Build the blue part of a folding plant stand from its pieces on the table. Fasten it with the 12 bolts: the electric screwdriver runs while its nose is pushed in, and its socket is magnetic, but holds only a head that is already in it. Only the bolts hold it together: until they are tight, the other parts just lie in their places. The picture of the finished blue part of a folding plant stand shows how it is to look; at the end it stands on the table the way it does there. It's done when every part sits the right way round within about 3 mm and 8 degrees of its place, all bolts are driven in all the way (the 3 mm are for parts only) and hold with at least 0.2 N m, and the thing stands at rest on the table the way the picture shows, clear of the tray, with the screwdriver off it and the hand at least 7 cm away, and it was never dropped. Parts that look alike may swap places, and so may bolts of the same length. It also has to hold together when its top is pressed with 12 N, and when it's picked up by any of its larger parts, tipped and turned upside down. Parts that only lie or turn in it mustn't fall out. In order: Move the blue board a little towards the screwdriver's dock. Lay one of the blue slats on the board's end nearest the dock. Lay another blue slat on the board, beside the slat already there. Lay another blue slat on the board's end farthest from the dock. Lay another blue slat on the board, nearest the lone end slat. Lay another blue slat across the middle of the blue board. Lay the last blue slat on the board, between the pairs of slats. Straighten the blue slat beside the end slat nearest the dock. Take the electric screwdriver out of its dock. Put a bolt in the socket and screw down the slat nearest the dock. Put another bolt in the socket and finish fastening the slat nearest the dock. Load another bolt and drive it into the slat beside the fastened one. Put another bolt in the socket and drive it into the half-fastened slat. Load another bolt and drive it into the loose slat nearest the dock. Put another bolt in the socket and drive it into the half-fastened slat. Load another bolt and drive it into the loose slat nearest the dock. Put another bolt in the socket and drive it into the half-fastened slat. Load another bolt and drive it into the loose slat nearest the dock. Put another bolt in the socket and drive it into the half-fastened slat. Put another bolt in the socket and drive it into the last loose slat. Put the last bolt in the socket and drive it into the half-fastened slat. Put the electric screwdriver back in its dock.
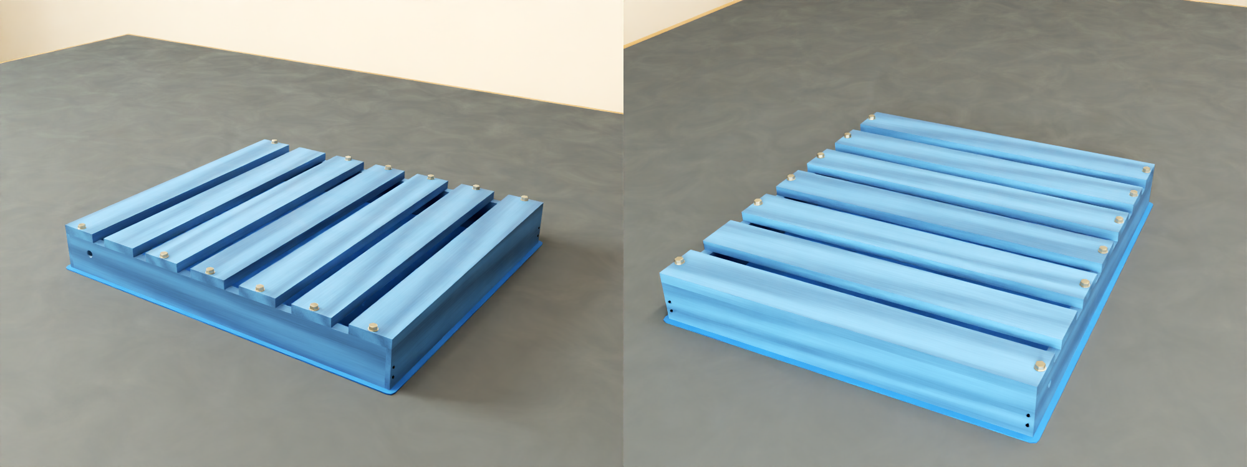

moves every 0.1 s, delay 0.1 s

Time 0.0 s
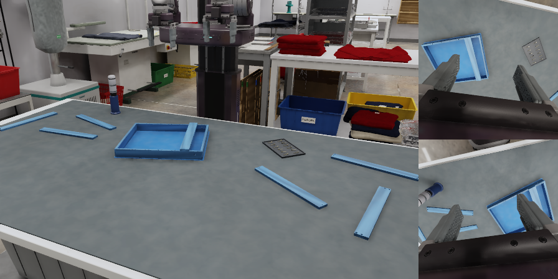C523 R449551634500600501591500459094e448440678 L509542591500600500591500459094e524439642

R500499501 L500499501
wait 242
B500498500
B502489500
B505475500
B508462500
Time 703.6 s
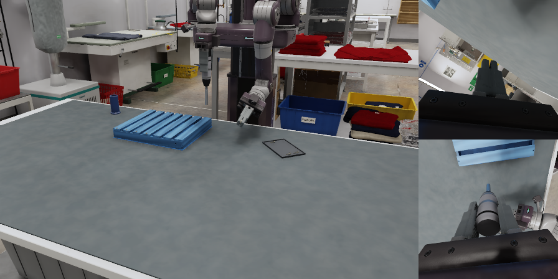C523 R498563562499600500529500596033e496460615 L525610554450538422586535462002e551520596

R532499493499482500500 L485491506479511492500
R535501492499484500500 L486492506481509493500
R533504493500487500500 L488493505483507495500
R525505495500491499500 L491495504487506496500
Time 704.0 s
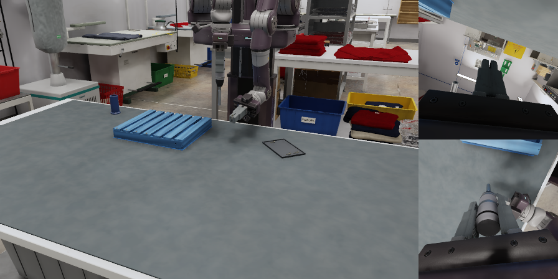C523 R512564559498600500502500600033e504464613 L518606556441520422581510442002e550527599

R517505496499494499500 L494496503492504497500
R509504499 L497497502496502499500
R503502501500499500500 L499499502
R500500501
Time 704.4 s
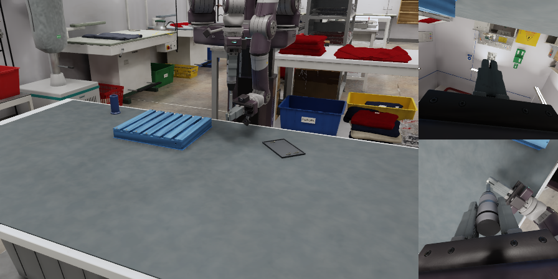C523 R519566557498600499495501600033e507467611 L516605557438514423578501437002e550529599

R500499501
hold
hold
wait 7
R498499501
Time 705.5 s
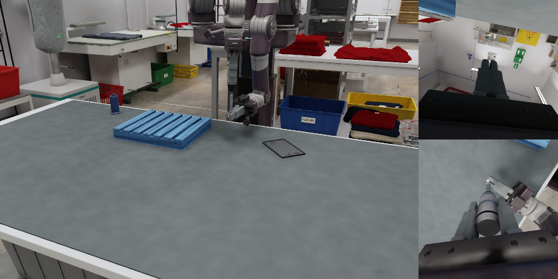C523 R519567557498600500495500600033e507467611 L516605557438514423578501437002e550529599

R496501501
R494502502
R494502502
R496501501
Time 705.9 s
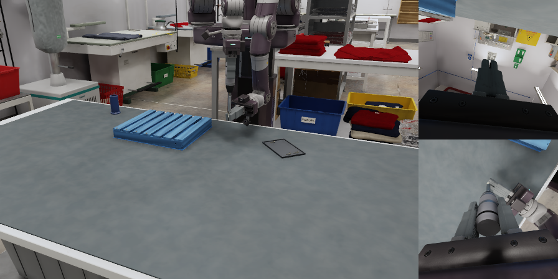C523 R517568557499600500495500600033e506468611 L516605557438514423578501437002e550529599

R498501501
R499501501 L500498501
hold
R500499502
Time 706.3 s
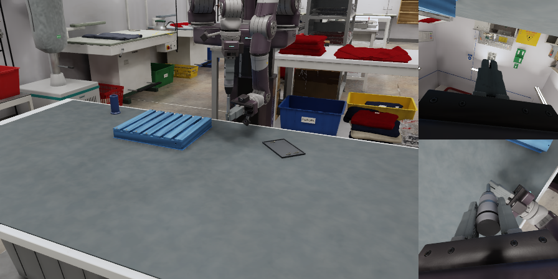C523 R516569557499600500495500600033e506468610 L516605557438514423578501437002e550529599

hold
hold
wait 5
R500499501500504500500
R500500501500513500500
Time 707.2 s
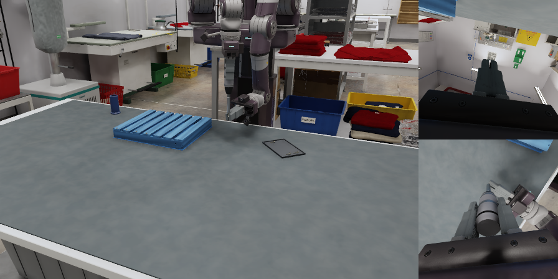C523 R516569557499600499495501600033e506469611 L516605557438514423578501437002e550529599

R500499501500519500500
R499498501500521500500
R499498501500521500500
R500498502500521500500
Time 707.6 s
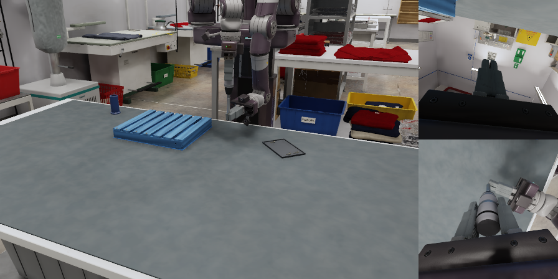C523 R516570557499600500524500597033e506469610 L516605557438514423578501437001e550529599

R500498502499521500500
R500498502500521500500
R500498501500521500500
R499499501500521500500
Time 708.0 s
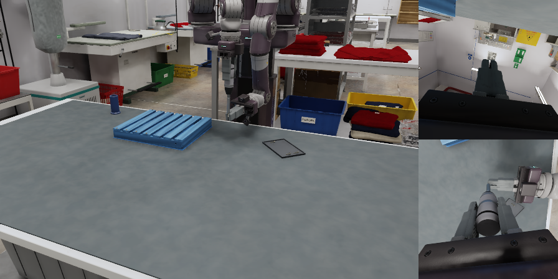C523 R516570557498600500554501584033e506469610 L516605557438514423578501438001e550529599

R499498502500521500500
R499498502500521500500
R500498502500521500500
R500498502500521500500
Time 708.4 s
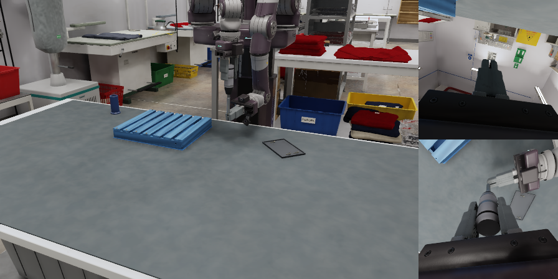C523 R516570557499600501579500562033e505469610 L516605557438514423578501437001e550529599

R500498502500521500500
R500498501501521500500
R500499501501514500500
R499498502500500500500
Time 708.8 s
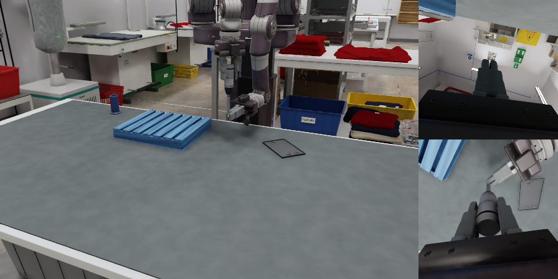C523 R516570557499600501594500534033e505469610 L516605557438514423578501437002e550529599

R499498502500493500500
hold
hold
hold
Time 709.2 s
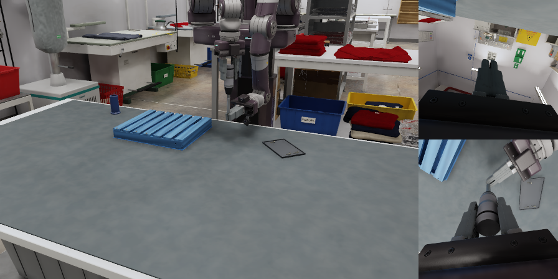C523 R516570557499600501592500539033e505469610 L516605557438514423578501437002e550529599

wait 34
R500499502
R500500502
hold
L499499501499500500515
L499499501499500500510
R500497501
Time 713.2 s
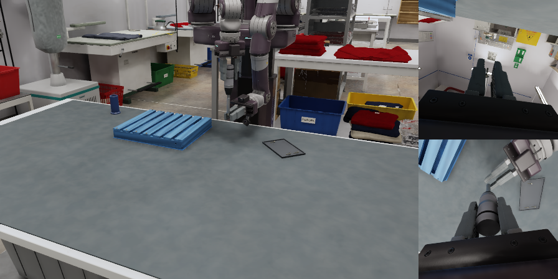C523 R516570557499600501592500539033e505470610 L516605557438513423578500437011e550529599

hold
hold
R500497501 L501499502
R500496501
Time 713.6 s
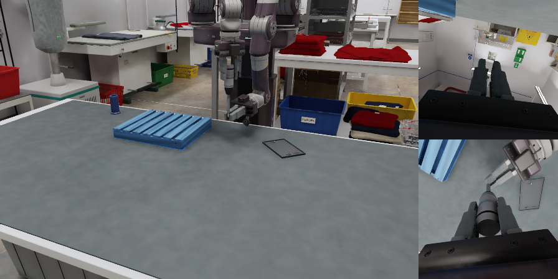C523 R516570557499600501592500539033e505469610 L516605557438513423578500437012e550529599

R500494501 L502498504
R499492502 L504498506
R497490502500499500500 L507499506501499499500
R495489503500497500500 L511500505503498497500e501494495
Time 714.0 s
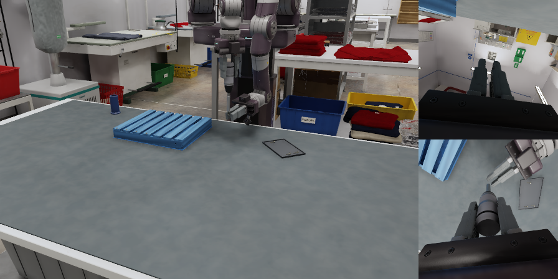C523 R516567557499600501592500539033e505467611 L518605559439514422578500438012e551529599

R488489505500494500500 L516502499505496494500
R480490507500491500500 L521504494508494491500e504483486
R472493511500488500500e484491508 L527507489512492488500
R465495515500484500500 L532509484514491486500
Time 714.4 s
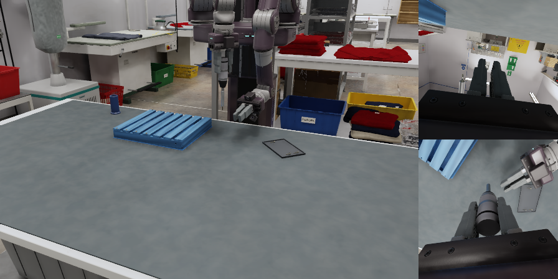C523 R508563560499600501586500551033e500462613 L527607556448532421583497445012e553521593

R464499523501484500500 L535510484517490485500
R468500528500485500500 L535508483518489486500
R473506536500487501500 L536509483519489487500
R478509541500489501500 L537509484521490488500
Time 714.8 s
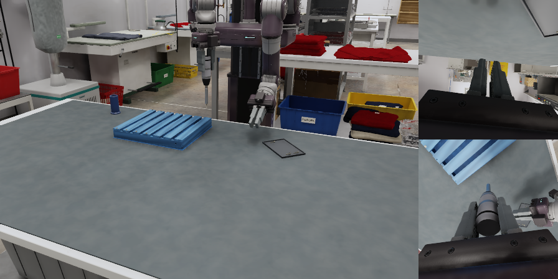C523 R493565572499600500572500570033e493457619 L543612548470561427590492456012e559508586

R481511544501491500500 L536509485522490489500
R483513545501492500500 L536508485522490491500
R484513546501492501500 L535508485523490492500
R484513547501492501500 L535507485523491493500
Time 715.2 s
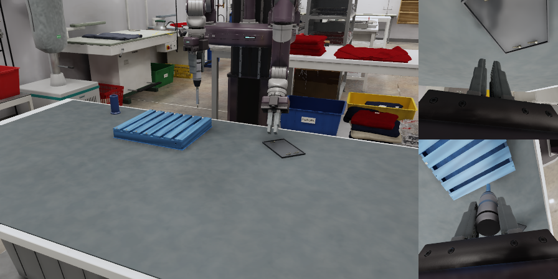C523 R485571591499600500561501579033e488453626 L559617541489585448594492467012e567499579

R484512546501492500500 L534507486523491495500
R484512544501492500500 L534506486523491496500
R486512538501494500500 L532506487522493497500
R488513531501495500500 L529506488521494498500
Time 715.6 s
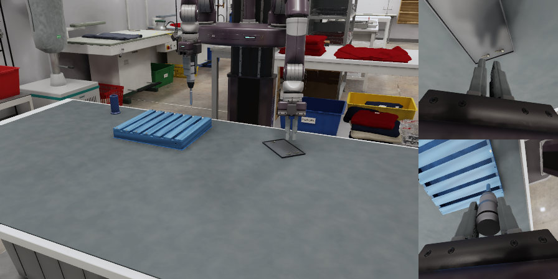C523 R478577609499600500552500586033e482453629 L574620534499598479597496476012e575499571

R492513523500496500500 L525507490517495500500
R495513515 L518509493512496500500
R498511509501499501500 L511510496507497500500
R499508504 L506509499503499499500
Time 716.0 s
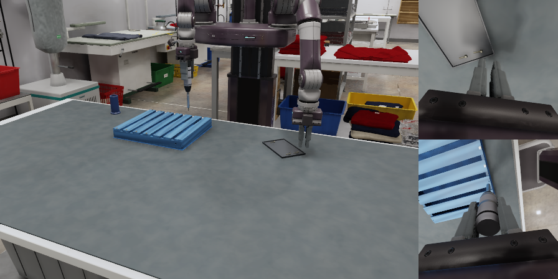C523 R476584616499600501548500588033e479458629 L582625531499600499598501482012e581507567

R499505502 L502506501501500499500
R499503501 L500503501
hold
R500499501
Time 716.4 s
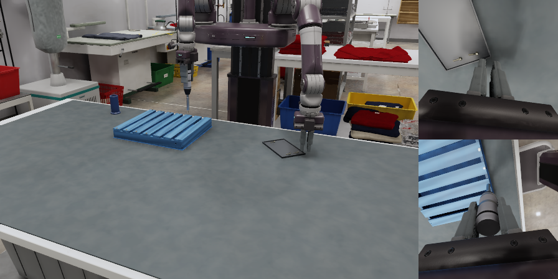C523 R476586616499600501548500588033e479460629 L583627531500600501598500482012e581510567

hold
L500499501
hold
hold
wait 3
